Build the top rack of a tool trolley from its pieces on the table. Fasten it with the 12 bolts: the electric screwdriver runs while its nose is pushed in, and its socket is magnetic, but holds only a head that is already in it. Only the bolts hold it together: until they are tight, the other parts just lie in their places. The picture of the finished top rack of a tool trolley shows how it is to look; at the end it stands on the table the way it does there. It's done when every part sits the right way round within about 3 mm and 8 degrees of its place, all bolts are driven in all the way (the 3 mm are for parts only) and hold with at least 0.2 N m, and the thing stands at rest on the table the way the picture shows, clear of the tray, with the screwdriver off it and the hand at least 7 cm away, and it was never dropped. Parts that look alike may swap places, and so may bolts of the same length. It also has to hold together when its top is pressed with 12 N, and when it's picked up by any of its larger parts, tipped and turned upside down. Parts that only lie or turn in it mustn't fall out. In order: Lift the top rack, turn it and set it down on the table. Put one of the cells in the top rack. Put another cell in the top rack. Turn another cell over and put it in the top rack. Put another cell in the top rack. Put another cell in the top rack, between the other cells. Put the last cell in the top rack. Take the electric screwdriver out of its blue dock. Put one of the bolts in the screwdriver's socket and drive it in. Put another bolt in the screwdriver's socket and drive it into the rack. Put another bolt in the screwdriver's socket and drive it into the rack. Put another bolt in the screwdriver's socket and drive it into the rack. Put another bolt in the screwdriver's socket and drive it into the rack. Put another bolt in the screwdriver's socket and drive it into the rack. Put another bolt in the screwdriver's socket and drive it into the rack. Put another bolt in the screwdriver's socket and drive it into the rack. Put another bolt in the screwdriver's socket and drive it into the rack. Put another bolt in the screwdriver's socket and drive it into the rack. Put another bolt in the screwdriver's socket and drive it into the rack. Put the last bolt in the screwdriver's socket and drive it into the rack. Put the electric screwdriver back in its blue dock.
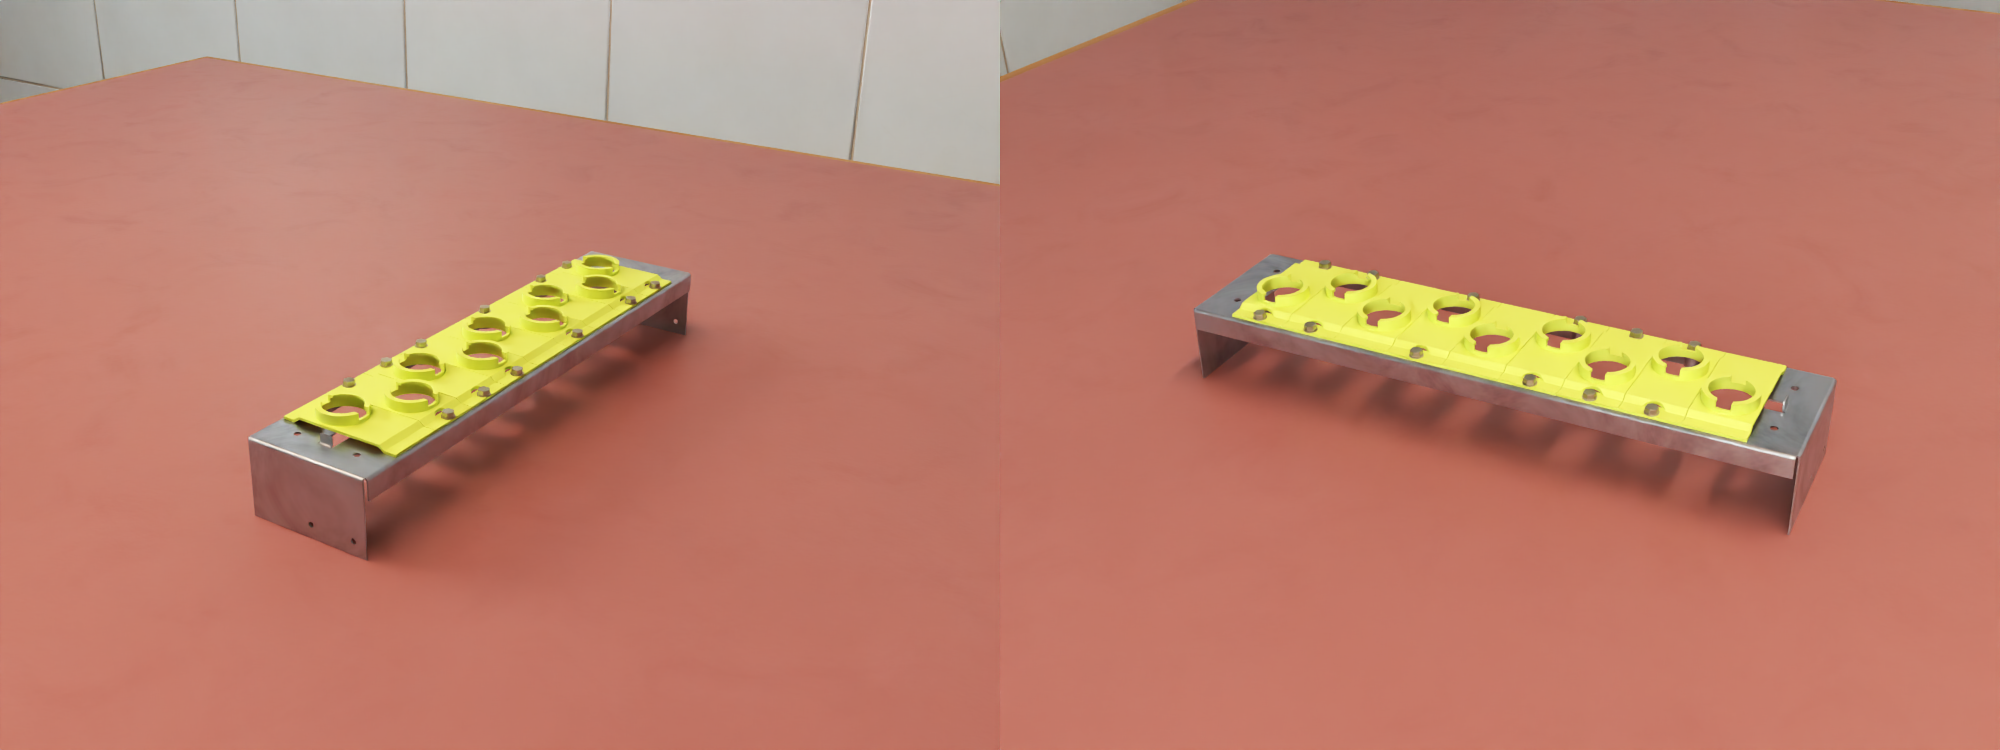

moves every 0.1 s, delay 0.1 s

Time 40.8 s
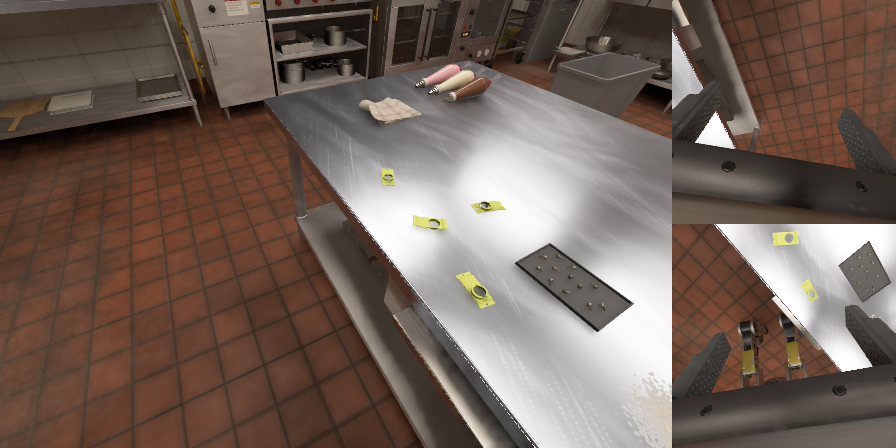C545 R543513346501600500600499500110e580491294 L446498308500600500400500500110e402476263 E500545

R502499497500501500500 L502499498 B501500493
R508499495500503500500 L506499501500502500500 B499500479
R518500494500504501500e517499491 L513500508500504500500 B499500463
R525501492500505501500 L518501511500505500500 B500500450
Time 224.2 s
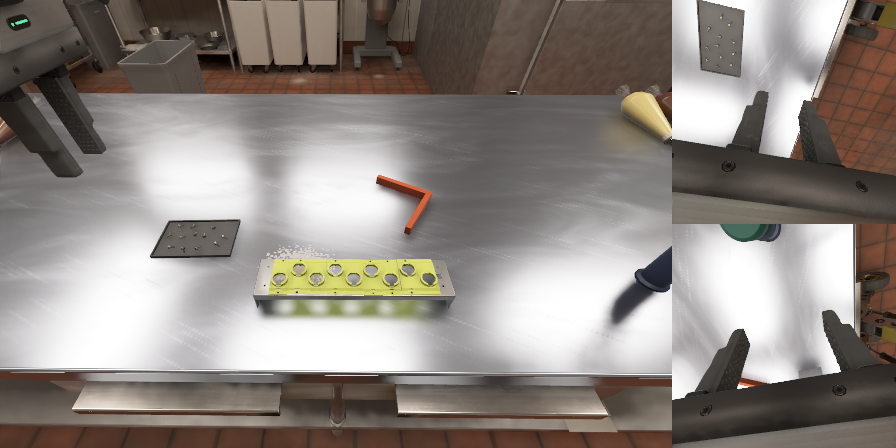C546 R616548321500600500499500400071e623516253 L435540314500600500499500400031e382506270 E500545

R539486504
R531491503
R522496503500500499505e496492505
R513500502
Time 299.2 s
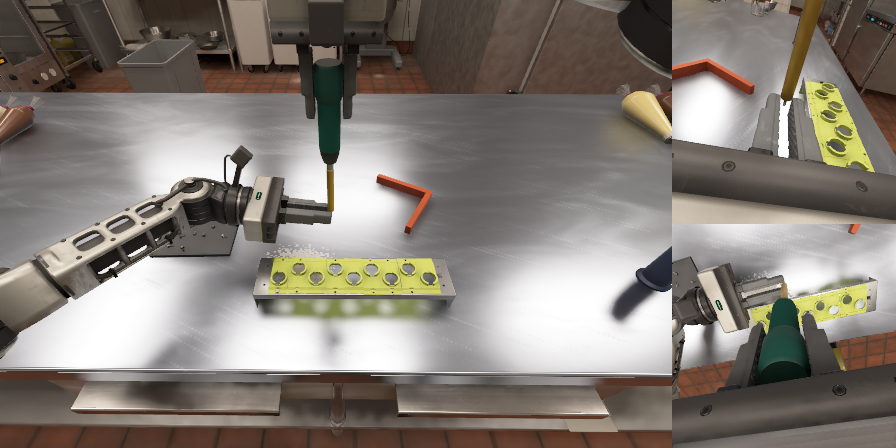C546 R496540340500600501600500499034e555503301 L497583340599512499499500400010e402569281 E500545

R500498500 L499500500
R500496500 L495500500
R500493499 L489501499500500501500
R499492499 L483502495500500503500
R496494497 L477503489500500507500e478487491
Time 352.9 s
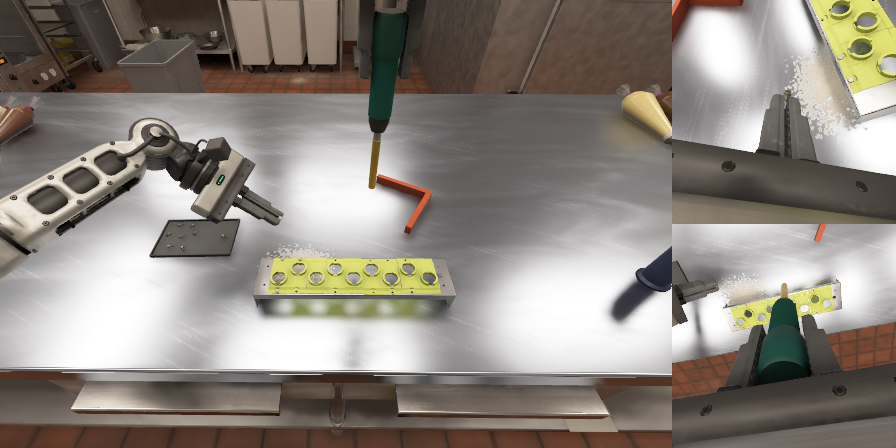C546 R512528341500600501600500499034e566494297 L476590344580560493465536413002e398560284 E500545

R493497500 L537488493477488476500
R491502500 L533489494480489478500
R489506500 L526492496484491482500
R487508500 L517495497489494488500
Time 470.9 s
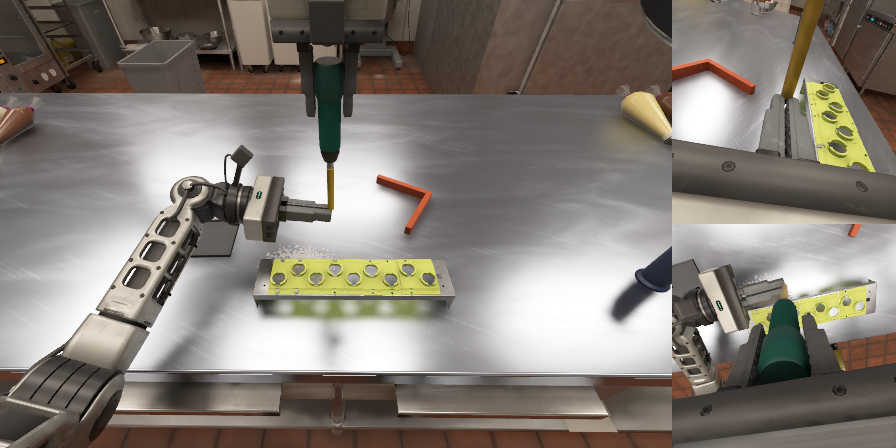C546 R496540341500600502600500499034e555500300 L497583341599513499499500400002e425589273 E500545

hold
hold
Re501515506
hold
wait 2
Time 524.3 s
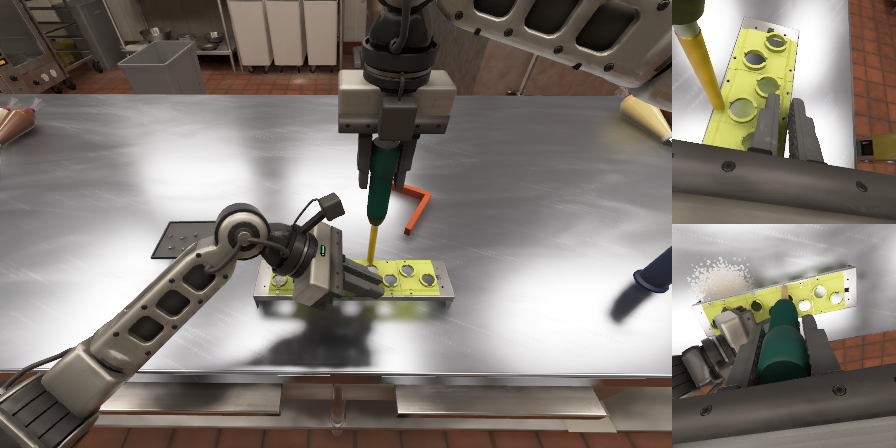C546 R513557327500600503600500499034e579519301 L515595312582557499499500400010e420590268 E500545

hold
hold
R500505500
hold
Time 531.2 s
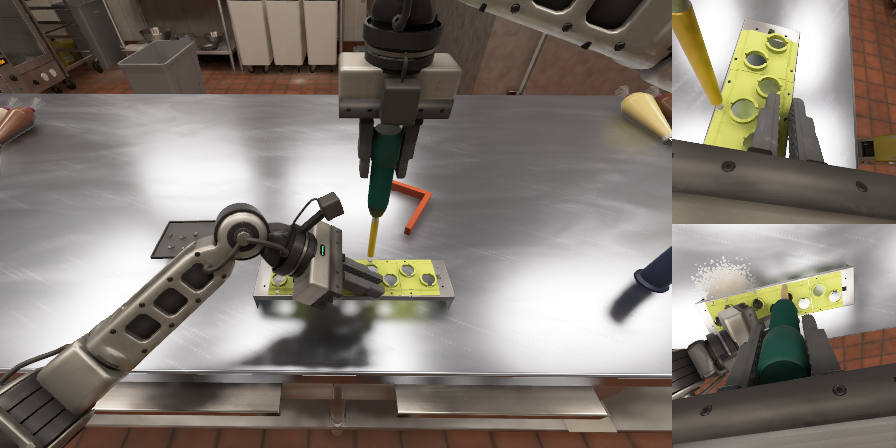C546 R513552328499600502600501499034e578516301 L515595313583556500499501400012e418589269 E500545

R499471519e488472496 L493490501500501502496
R499468522 L486482504503503503500
R499470521e484477497 L478480508506506506500
R499477517 L469484513510509509500
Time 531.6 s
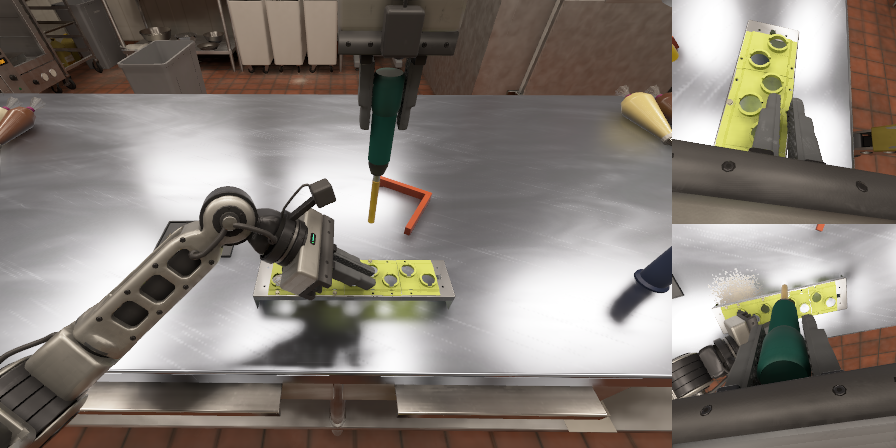C546 R513538337499600502600501499034e572503299 L508588314579561498494505400009e415585273 E500545

R500484512 L462490518512512511500
R501492507 L457496521513515513500
L455500522513516514500
L454502522513516514500
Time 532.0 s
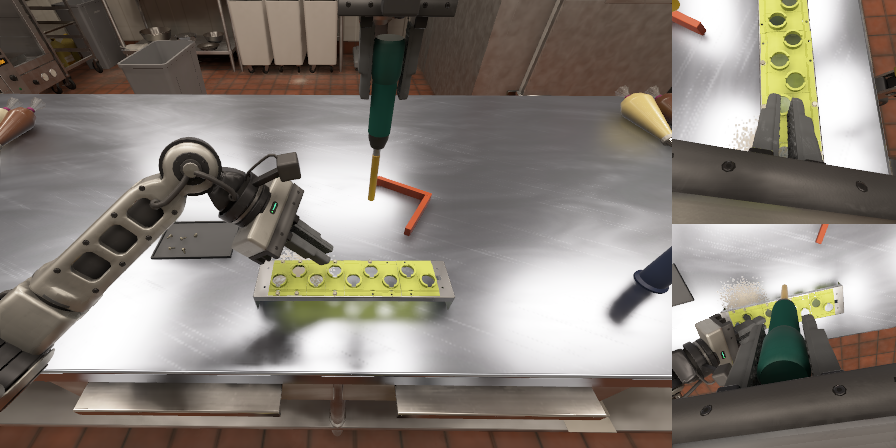C546 R513534341499600502600501499034e569501299 L493586322568574497474519405009e409577278 E500545

L453503523513517514500
L453503524513517515500
L452502523512517515500e491482507
L452502523510519514500
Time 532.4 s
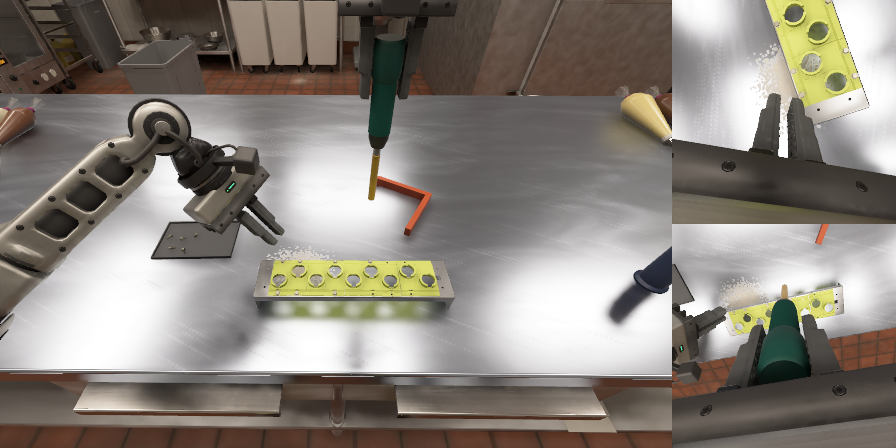C546 R513534341499600502600501499034e569501299 L469587334546589498443528423009e401565283 E500545

L453502523508520514500
L452502523507520515500
L452502523507520515500
L454506522506520514500
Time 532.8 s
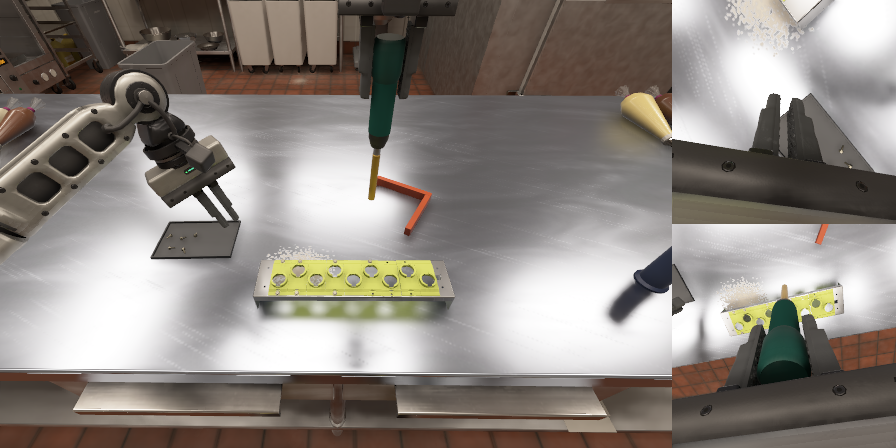C546 R513534341499600502600501499034e569501299 L450588343528596497420522444009e399559285 E500545

L457512521506520514500
L464519518505519513500
L472525514503517512500
L481526510502512509500
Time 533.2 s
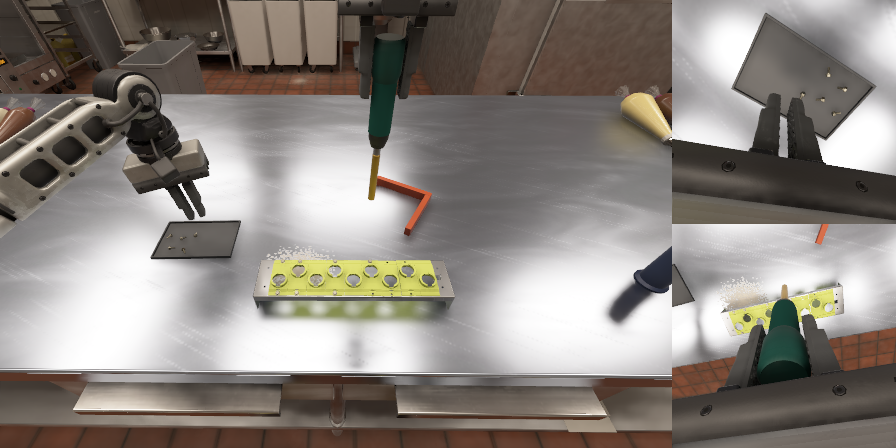C546 R513534341499600502600501499034e569501299 L433594352508600499404507472009e398553288 E500545

L489524506501508506500
L495518502501504503500
L499511500
L500505500
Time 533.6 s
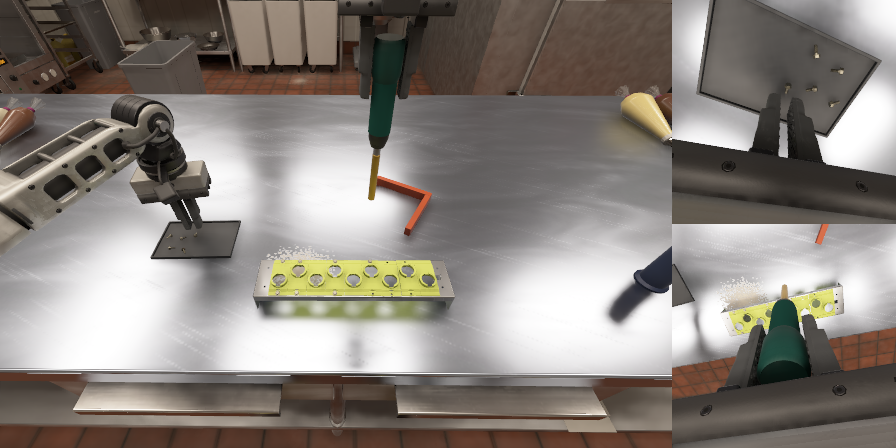C546 R513534341499600502600501499034e569501299 L428604354500600500402500482009e400555288 E500545

L500502500500500500500
hold
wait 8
L500501500
L500503500
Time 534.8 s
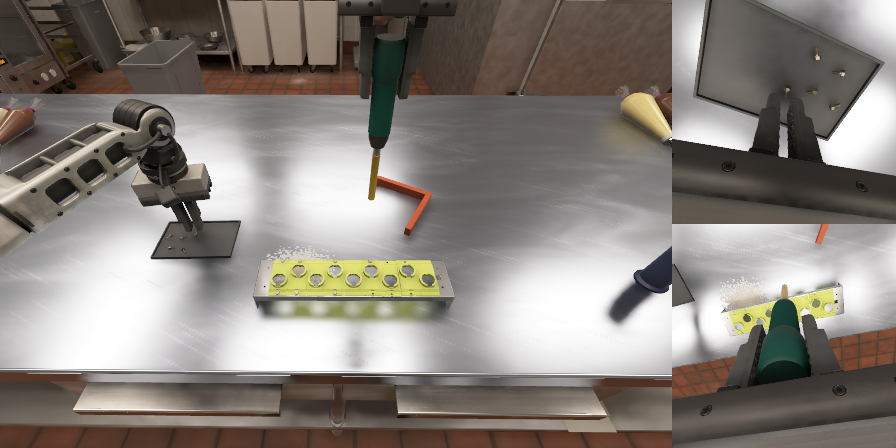C546 R513534341499600502600501499034e569501299 L428605354500600500402500482009e400555288 E500545

L500504500
L500505499
L500505499
L500504500
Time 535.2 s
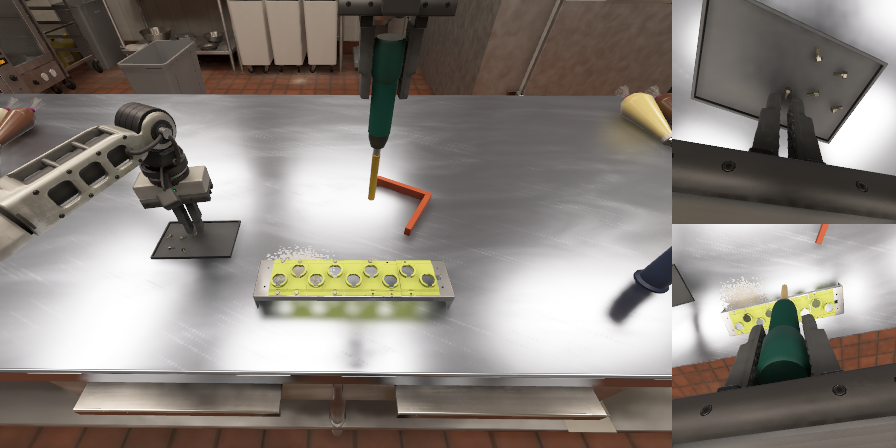C546 R513534341499600502600501499034e569501299 L428606354500600500402500482009e400556287 E500545

L500503500
L500502500
hold
hold
hold
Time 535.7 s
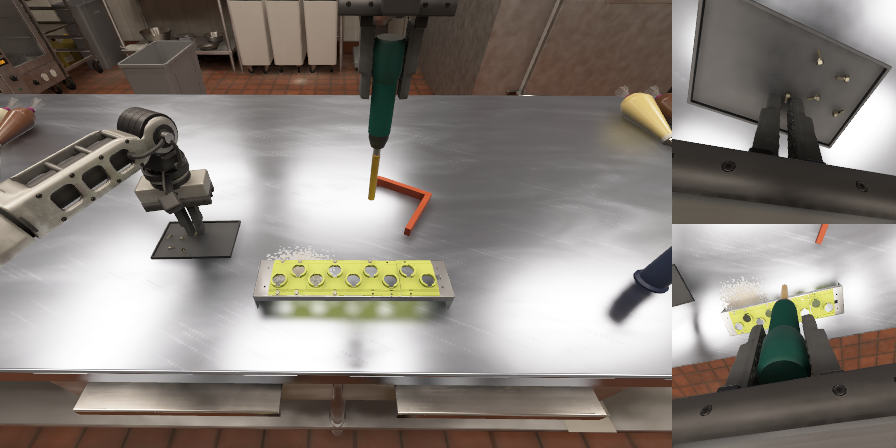C546 R513534341499600502600501499034e569501299 L428607354500600500402500482009e400556287 E500545

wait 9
L500501500500500500497
hold
L500501500500500500497
hold
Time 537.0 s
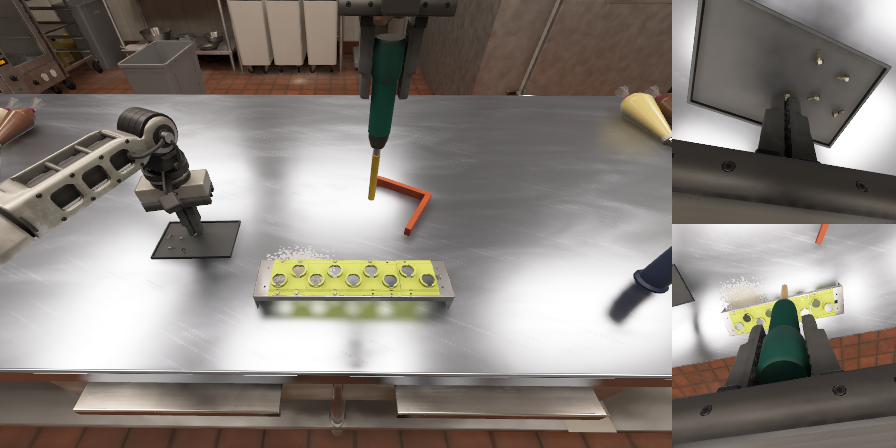C546 R513534341499600502600501499034e569501299 L428607354500600500402500482002e400556287 E500545

L500500500
L500497500500500500507
L501492500
L506487499499498497500
L512484497498494494500
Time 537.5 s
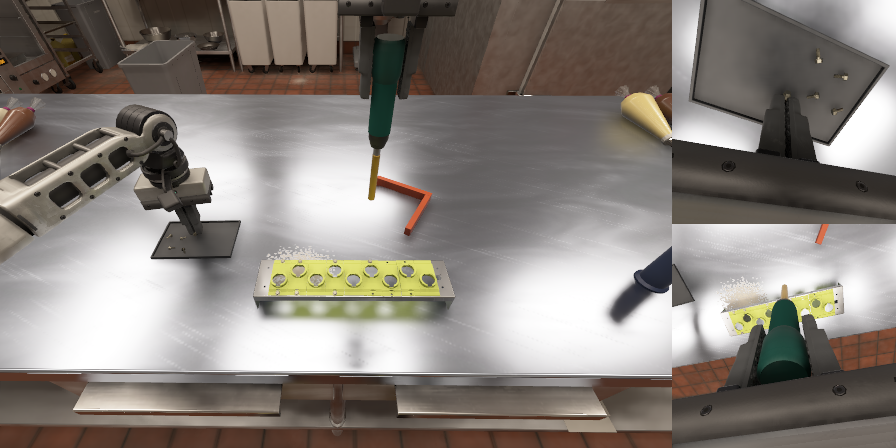C546 R513534341499600502600501499034e569501299 L428606354500600500402500482002e400555288 E500545

L521484496496489488500
L531485494494484483500e506507501
R499499500 L539489492492480479500
L544491491491477476500
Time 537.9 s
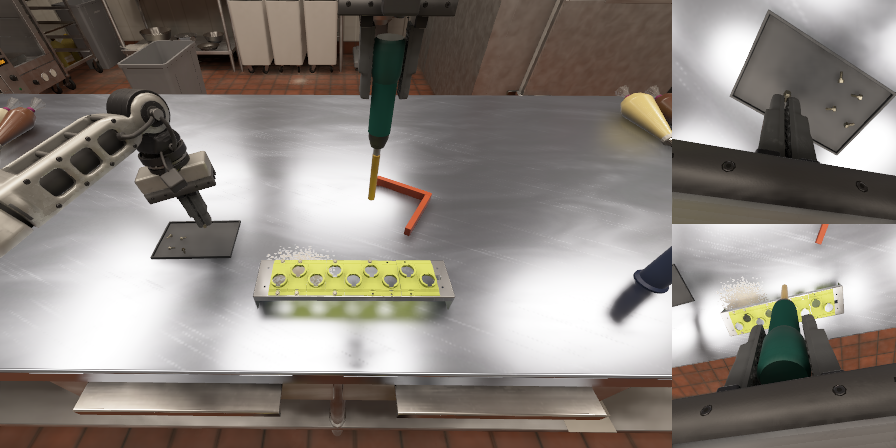C546 R513534341499600502600501499034e569501299 L437599352518598495407515466002e401556288 E500545

R500497500 L545491491490476474500
R500494500 L545490491489476474500
R500491500e497491497 L545490492487478474500
R500488500 L544490492484481474500
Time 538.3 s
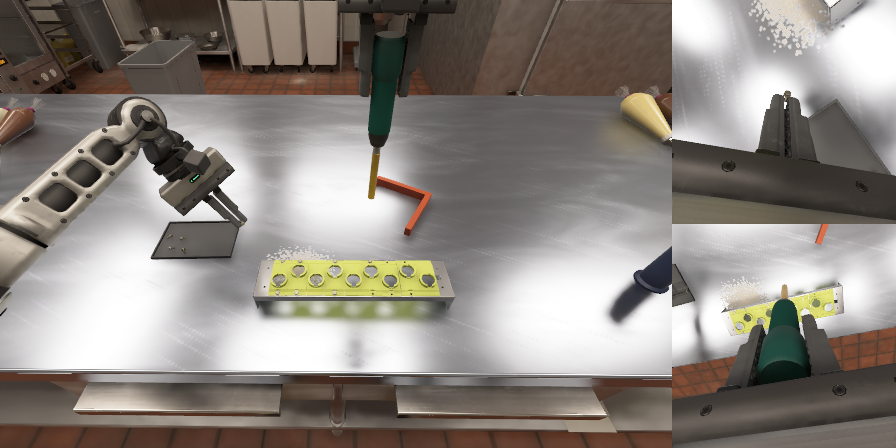C546 R512533341499600502600501499034e568499298 L460594347559581495441539429002e403566283 E500545

R500487500e496488495 L544489491481484475500
R498487499 L543488491479486475500
R496490499 L543488492478487474500
R493495500 L541488492477487475500
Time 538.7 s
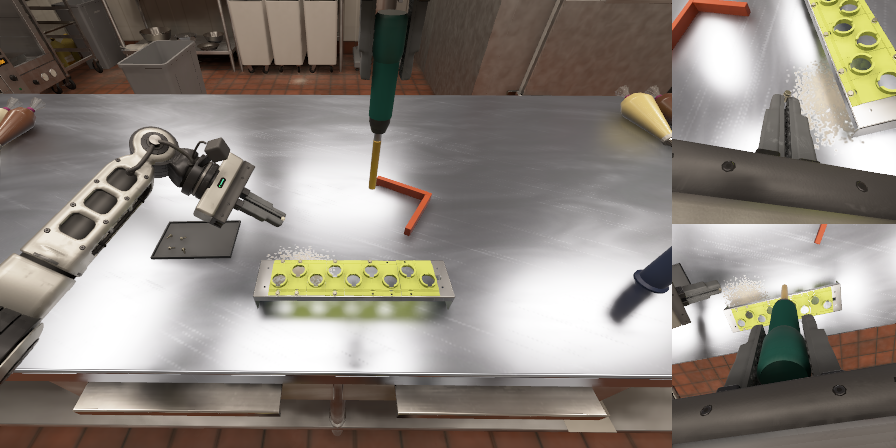C546 R512528341499600502600501499034e566495297 L479589343586550493475529408002e410576280 E500545

R491501501 L537489493479489478500
R489505500 L530491495483491481500e521522486
R488507500 L522493497488493486500
R487508500 L514496498493496491500
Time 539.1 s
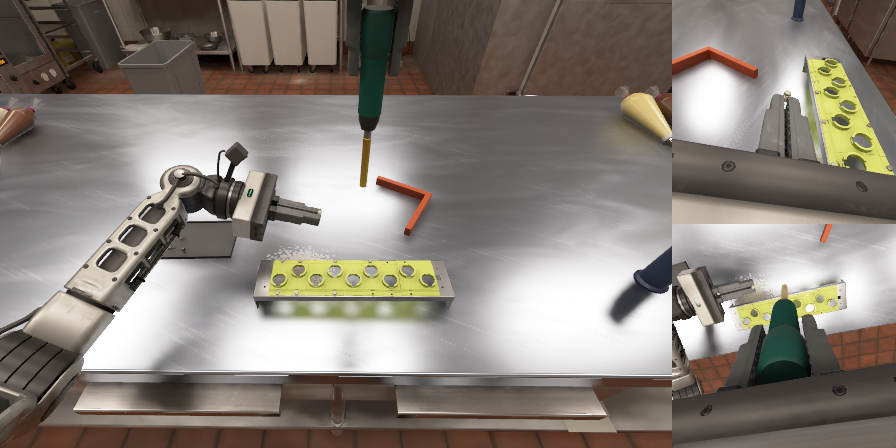C546 R508528341499600502600501499034e563495297 L493585341598521496495507400002e416584275 E500545

R487509500 L507498499497498495500
R487509500
R487508500
R487508500
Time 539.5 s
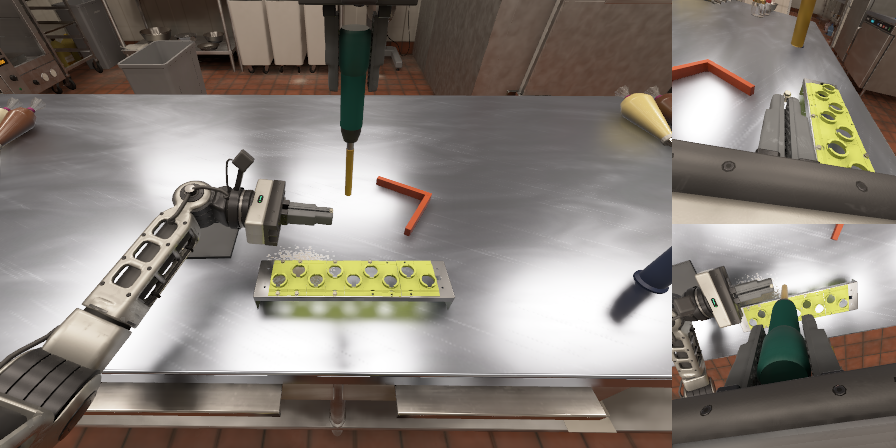C546 R503533341499600502600501499034e559497299 L497584340599512499499500400002e419587273 E500545

R489507500
R491506500
R493503500
R496502499
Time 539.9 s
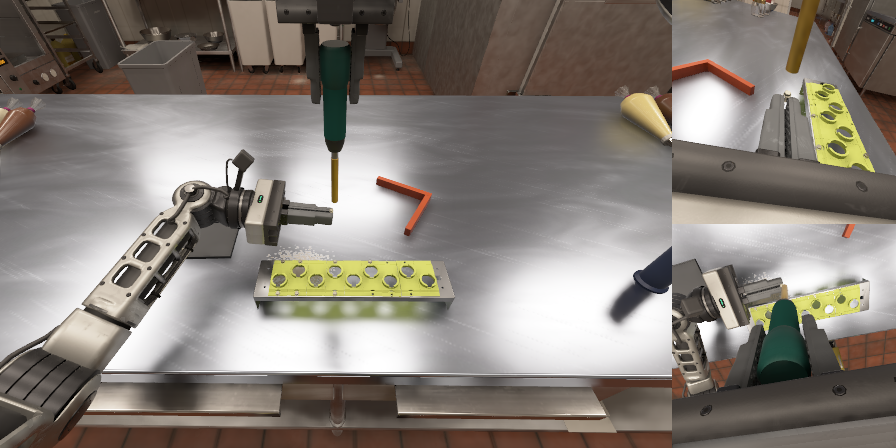C546 R497537341499600502600501499034e555499300 L497584340599512499499500400002e419587273 E500545

hold
R500499500
hold
hold
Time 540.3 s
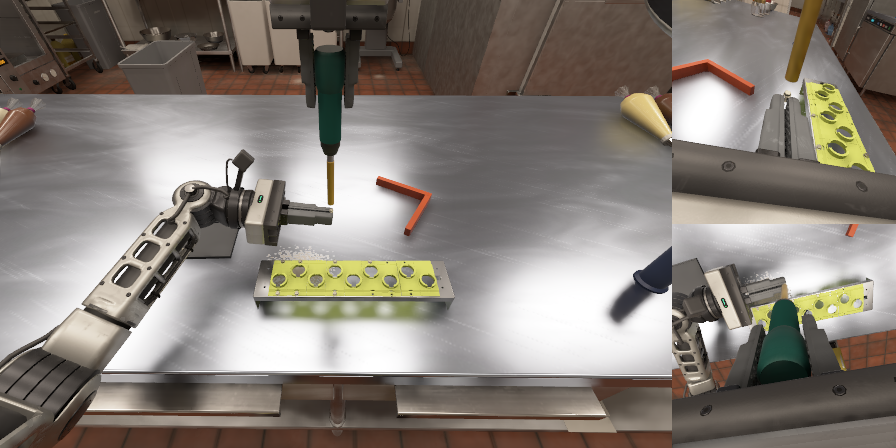C546 R497537341499600502600501499034e555499300 L497584340599512499499500400002e419587273 E500545

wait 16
R500500500
R500502499
R501505499
R501506500
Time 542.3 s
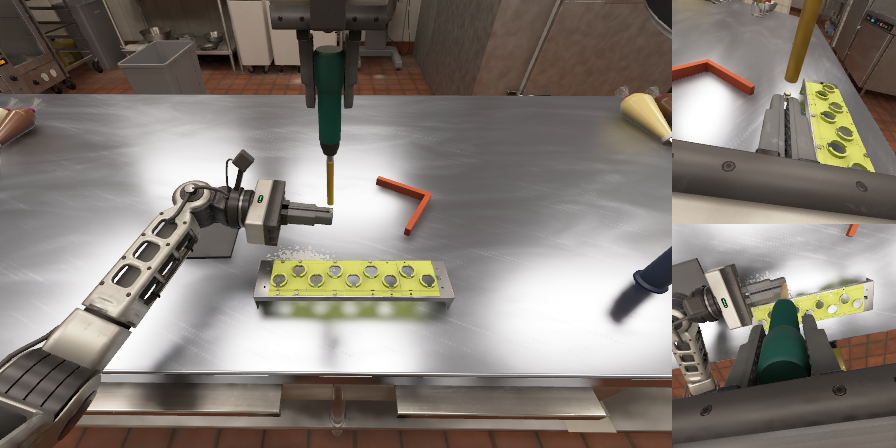C546 R496538341499600502600501499034e555500300 L497584340599512499499500400002e419587273 E500545

R500505500 L500499500
R500504499
R500503499
R500503500
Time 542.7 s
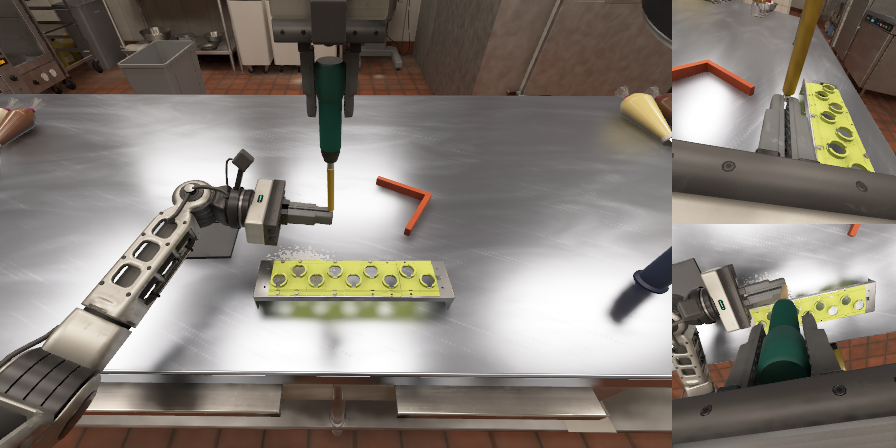C546 R497540341499600502600501499034e556500300 L497584340599512499499500400002e419587273 E500545

R500504500
R500505500
R500505500
R500505500 L500498500500500499507
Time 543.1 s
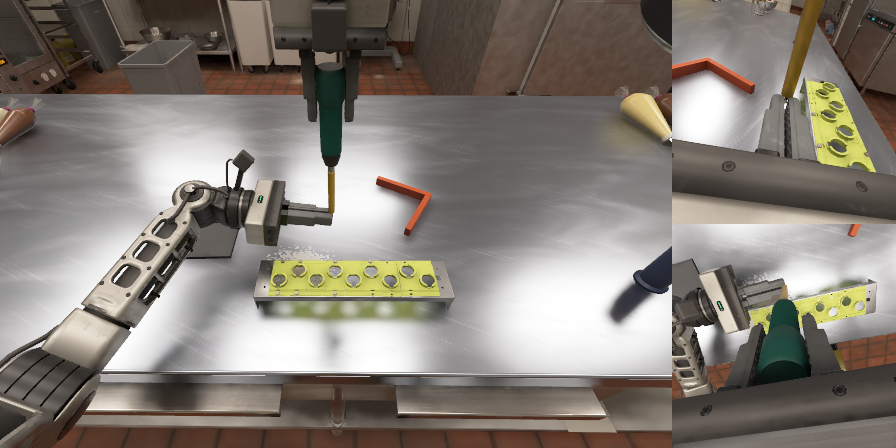C546 R497542341500600502600500499034e556501301 L497585340599513499499500400003e419587273 E500545

R500506500
hold
hold
hold
